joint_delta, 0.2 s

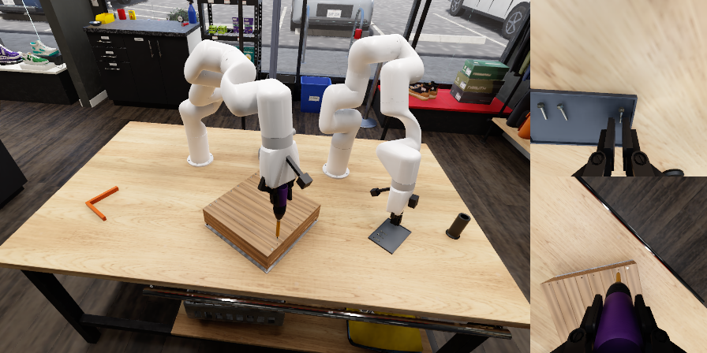R joints 55 37 -29 60 19 77 -14, 591 83 303, 13 12 -98, 68 -73 0, 36. L joints -19 1 -13 157 -15 14 -144, 378 521 42, 10 14 -98, -80 61 0, 8. Camera 1147 87 807, -78 -7 -63, -11 99 3

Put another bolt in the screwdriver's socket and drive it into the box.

R499502500496501502500464 L500500500500500500500501
